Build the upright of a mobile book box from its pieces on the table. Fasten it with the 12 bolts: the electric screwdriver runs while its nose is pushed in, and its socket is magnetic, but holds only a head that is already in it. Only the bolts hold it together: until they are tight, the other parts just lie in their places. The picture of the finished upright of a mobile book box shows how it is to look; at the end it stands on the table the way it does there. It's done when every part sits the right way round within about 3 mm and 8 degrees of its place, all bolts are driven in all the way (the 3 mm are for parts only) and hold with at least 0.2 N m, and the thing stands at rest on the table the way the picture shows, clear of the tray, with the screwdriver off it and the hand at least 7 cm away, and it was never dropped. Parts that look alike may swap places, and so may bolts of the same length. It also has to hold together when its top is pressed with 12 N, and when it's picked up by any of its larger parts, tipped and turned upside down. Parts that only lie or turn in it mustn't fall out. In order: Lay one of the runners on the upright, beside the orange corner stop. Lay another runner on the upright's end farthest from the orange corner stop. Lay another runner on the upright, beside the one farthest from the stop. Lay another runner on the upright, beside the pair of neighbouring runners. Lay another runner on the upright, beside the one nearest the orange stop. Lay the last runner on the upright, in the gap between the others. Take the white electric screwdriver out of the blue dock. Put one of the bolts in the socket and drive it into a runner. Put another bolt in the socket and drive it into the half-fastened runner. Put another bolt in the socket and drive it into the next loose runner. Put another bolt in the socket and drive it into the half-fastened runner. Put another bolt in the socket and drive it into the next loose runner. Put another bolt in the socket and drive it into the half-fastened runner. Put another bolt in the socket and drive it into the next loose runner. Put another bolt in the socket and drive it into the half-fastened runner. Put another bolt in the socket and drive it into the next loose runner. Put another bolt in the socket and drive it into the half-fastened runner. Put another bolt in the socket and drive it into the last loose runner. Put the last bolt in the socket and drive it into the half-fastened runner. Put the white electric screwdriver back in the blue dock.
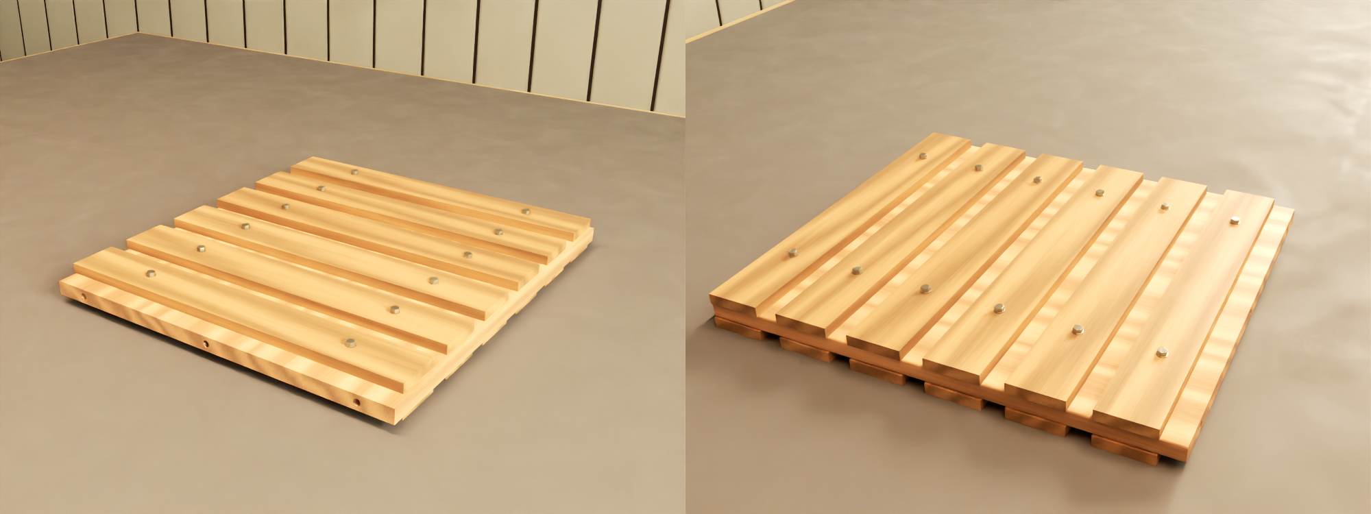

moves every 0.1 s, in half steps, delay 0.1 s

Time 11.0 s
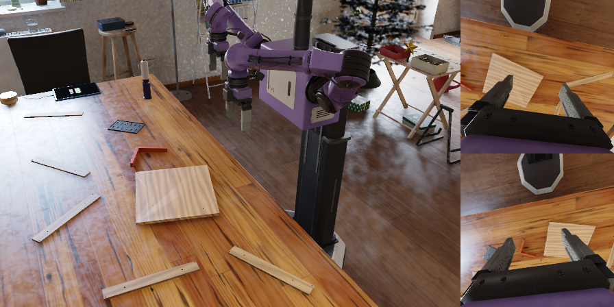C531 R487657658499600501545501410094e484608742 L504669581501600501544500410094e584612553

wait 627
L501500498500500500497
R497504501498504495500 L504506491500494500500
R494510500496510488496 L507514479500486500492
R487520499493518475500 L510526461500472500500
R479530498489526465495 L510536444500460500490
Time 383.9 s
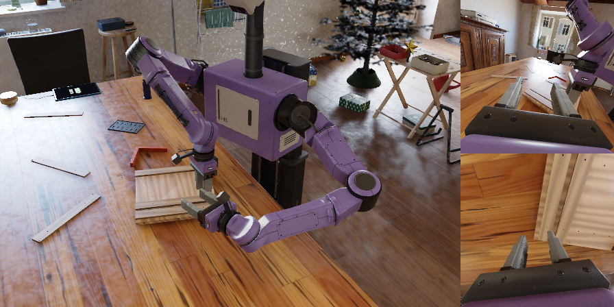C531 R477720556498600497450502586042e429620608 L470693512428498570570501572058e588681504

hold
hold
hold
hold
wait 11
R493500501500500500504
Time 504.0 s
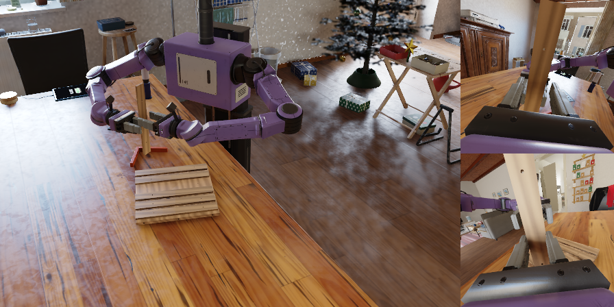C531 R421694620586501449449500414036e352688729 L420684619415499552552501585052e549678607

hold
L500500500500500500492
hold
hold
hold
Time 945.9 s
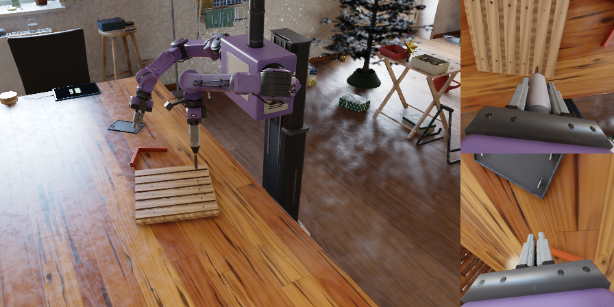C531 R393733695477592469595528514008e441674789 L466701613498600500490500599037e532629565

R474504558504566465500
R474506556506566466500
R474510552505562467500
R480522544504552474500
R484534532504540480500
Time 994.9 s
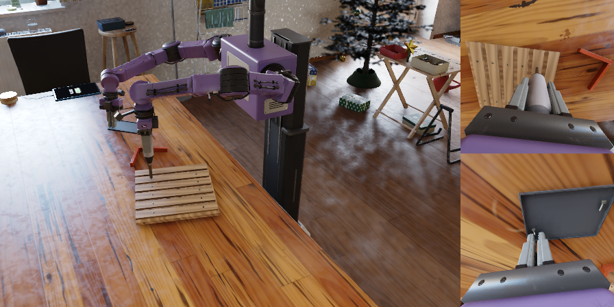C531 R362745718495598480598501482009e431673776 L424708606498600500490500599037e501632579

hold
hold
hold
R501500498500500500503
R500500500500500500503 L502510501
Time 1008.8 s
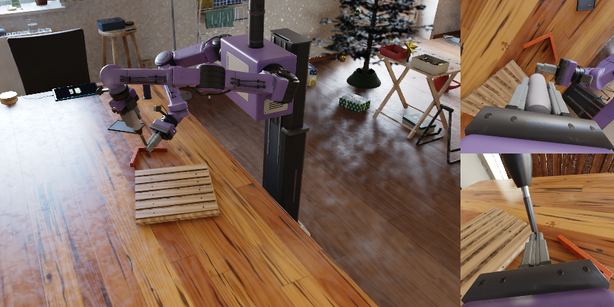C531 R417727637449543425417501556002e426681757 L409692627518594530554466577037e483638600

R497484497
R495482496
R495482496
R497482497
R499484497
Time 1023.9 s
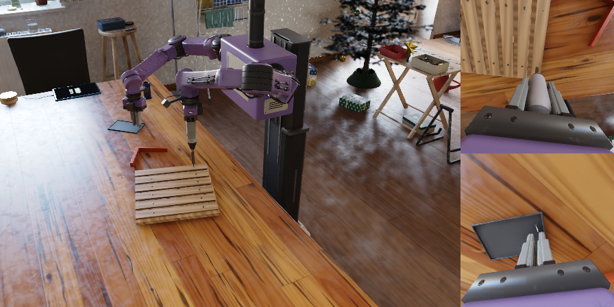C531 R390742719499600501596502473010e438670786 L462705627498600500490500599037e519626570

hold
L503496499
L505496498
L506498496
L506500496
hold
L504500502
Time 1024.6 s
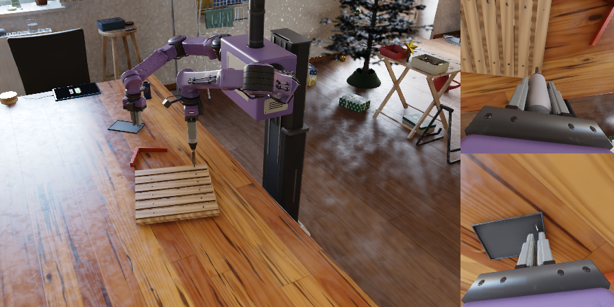C531 R390742719499600501596502473010e438670786 L463705626498600500490500599037e520626569

L501500503
L498500504
L497500501
L498498499
L501498498
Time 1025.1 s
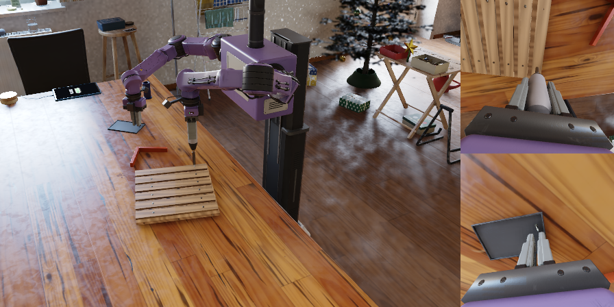C531 R390742719499600501596502473010e438670786 L463706626499600499490500599037e519627570

L503500499
L503504499
L503506499
L501510498
L501512498
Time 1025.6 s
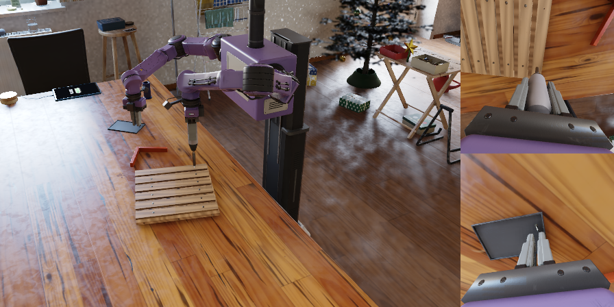C531 R390742719499600501596502473010e438670786 L463707626498600500490500599037e520627569

hold
L500498500500500500500
L500496500
hold
hold
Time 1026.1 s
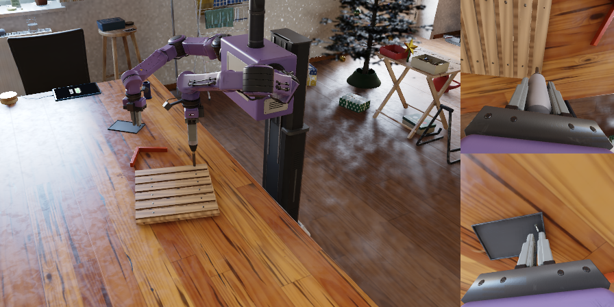C531 R390742719499600501596502473010e438670786 L463707626498600500490500599037e520627569

hold
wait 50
R501502503 L502500501
R502508505 L502504501
R503514508 L500508500
R503516508 L500512500
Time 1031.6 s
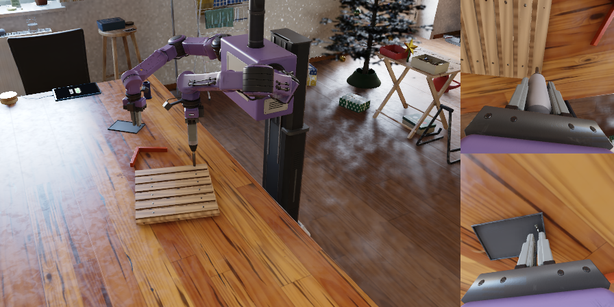C531 R390743719499600501596502473010e438670787 L463707626498600500490500599037e519627569

R502516505 L500512500
R501514503
R500512500 L500508500
R500512500
R500510500 L500506500500500500500
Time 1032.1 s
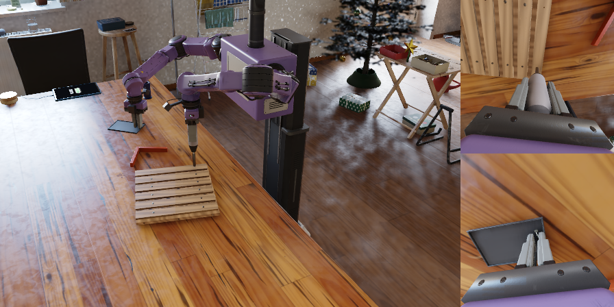C531 R391746720499600501596502473010e438671787 L463708626498600500490500599037e519628569

hold
R500510500 L500508500
R500510500500500500490
L499508502
hold
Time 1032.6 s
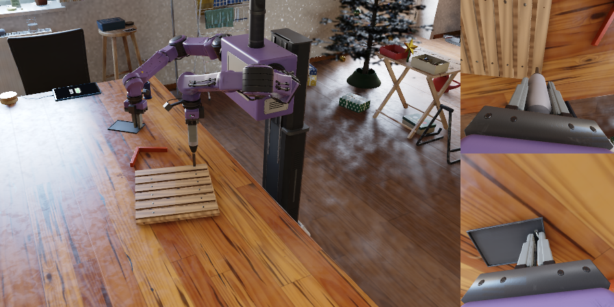C531 R392746720499600500596501473000e438671787 L463708626497600500490500600037e519628569

hold
hold
hold
hold
L498508499
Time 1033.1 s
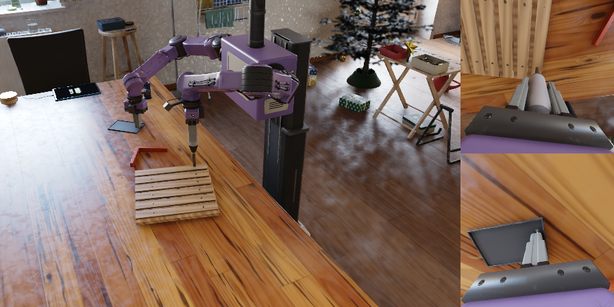C531 R391746720498600501596502473000e438671787 L463708626498600499490501599037e519627570

hold
R499508497
R499502497 L500508500
R499496497
R498490499 L500508500
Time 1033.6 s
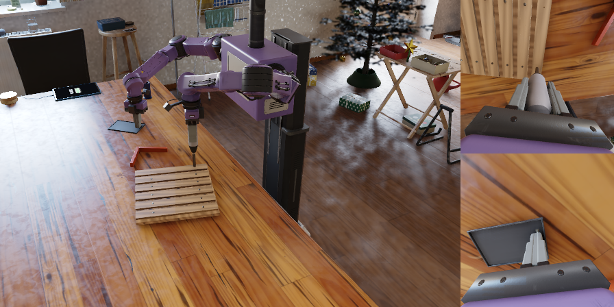C531 R391746720498600501596502473000e438671787 L463709626498600499490501599037e519628570

R498486499 L498508499
hold
hold
hold
hold
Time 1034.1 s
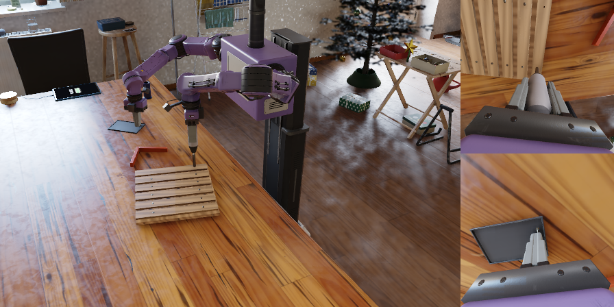C531 R391744720498600501596502473000e438670787 L463709626498600499490501599037e518628570

hold
hold
hold
L500508500
hold
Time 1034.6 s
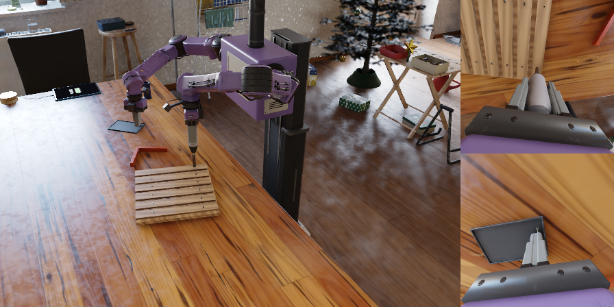C531 R391744720498600501596502473000e438670787 L463709626498600499490501599037e518628570

hold
hold
hold
hold
L502508501
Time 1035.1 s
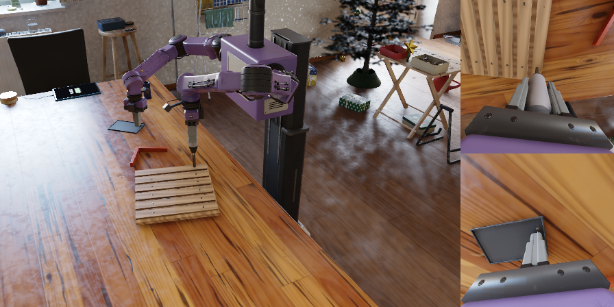C531 R391744720498600501596502473000e438670787 L463709626498600499490501599037e518628570

hold
hold
hold
hold
hold
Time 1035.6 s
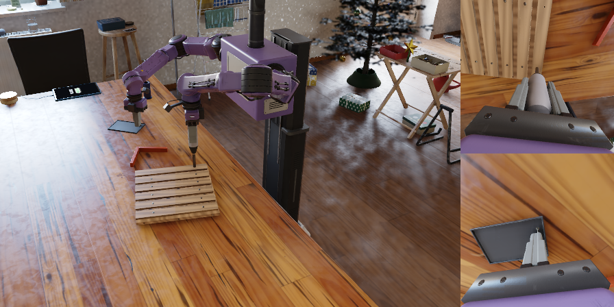C531 R391744720498600501596502473000e438670787 L463709626498600499490501599037e518628570

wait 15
R500494500 L500502500
R500478500 L500490500
R501454498498496499500 L494470500
R503430499494488498500 L483448499504504500500
R506422500490474494500 L459434500507514499500
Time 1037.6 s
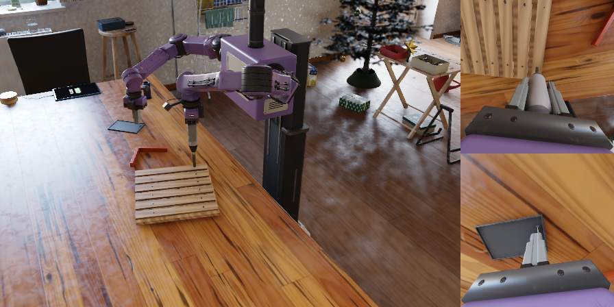C531 R391737720499600499597501475000e439668789 L462706626499600500491500600037e519627570

R510438502482454490500 L428442502512526498500
R511464500478438486514 L403460505517536496500
R512490498474428485507 L387474507521542496500
R510506496472426484500 L385480506523544497500
R515510495472426484500 L386478503523544497500
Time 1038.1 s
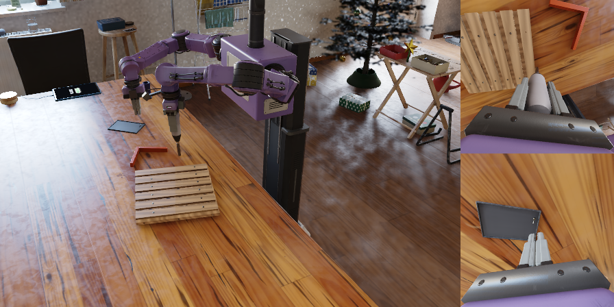C531 R394730719514598484596490525004e441665791 L440696627504599514519485597037e509627575

R516510498472426484504 L389478501521544496500
R517510501472426484500 L388480503521544496500
R514510502472426484500e486514481 L394484504520542498500
R514510502472428484500 L403486503518538499500
R514510502472428484503 L421486502515530500500
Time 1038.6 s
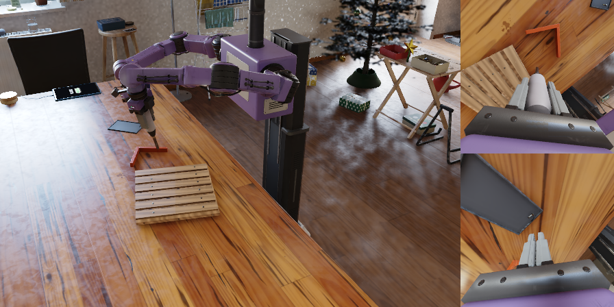C531 R397732719537590478567491574008e438667788 L416693628515595527547470583037e491633589

R514508502471430486500 L441488501512524498500
R514512504475436487500 L461490499507516499500
R512524503480446490500 L480494500
R510538502486462492500
R506542502493478497500
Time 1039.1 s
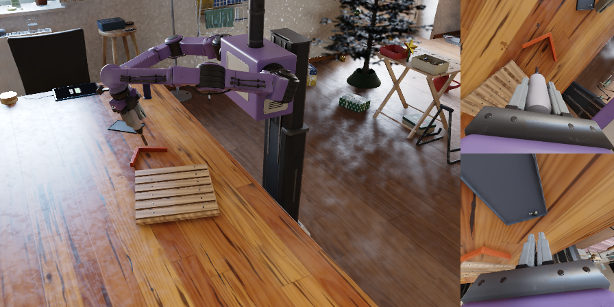C531 R400737720553583483531500595008e433669781 L409691628518594529554466577037e483637600

R502538501
hold
R499510502500500500500
hold
hold
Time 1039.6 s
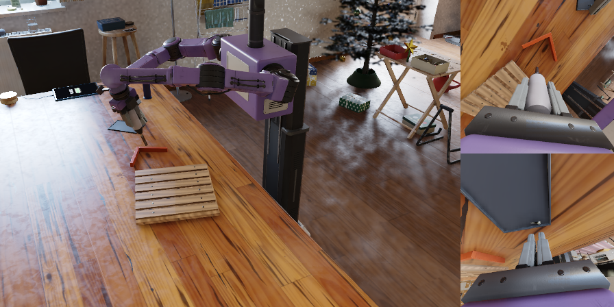C531 R400741720553583483529501596008e433671779 L410691628518594529554466577037e483637600

L501498498502500501500
hold
hold
L502496501
hold
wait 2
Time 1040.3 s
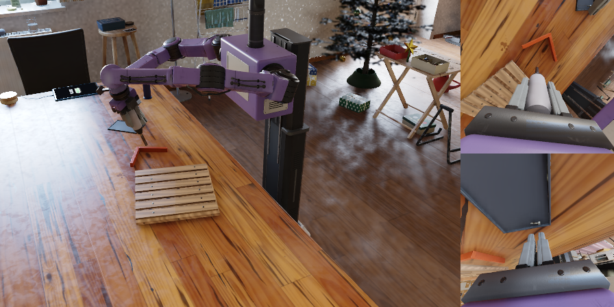C531 R400741720553583483529501596008e433671779 L410691628517594530554466577037e483637600

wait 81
R500502500500500500492
R495508502
R494512504
R495514502
R495512502
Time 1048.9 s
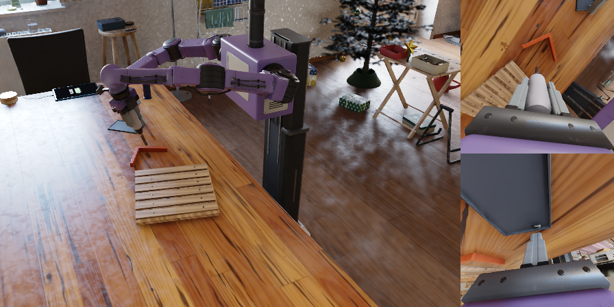C531 R399743721553583483529501596000e432671778 L410691628517594530554466577037e483637600

R497508503
R494504504
R494504504
R492502503
R492500503
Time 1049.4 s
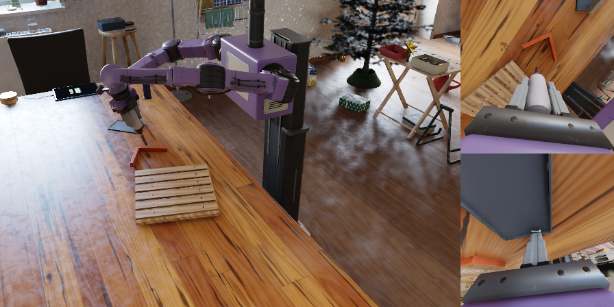C531 R397744721553583483529501596000e432672777 L410691628517594530554466577037e483637600

R490500502
R490500502
R490496502
R493488501
R497478501
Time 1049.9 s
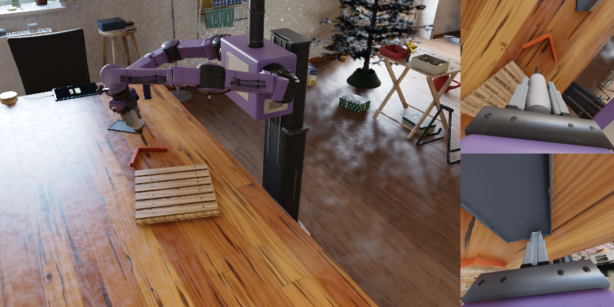C531 R395744722553583483529501596000e431672776 L410691628517594530554466577037e483637600

R503468499
R505468498501504503514 L502498501
R502480496505512504510
R497492497510526506500
R495502496515540511500
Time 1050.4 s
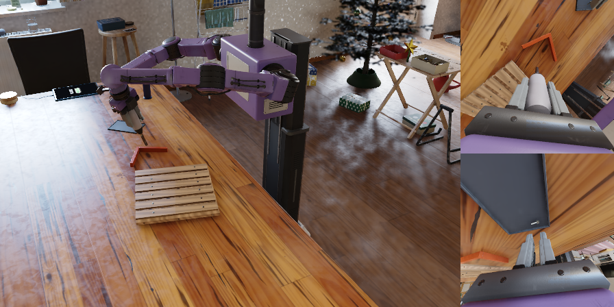C531 R395739721550585482535499594014e432670779 L410691628517594530554466577037e483637600

R493504495521552513500
R493504495524562516500e524504536
R492504494526568520505
R492504494526572520500
R491502496528572520500
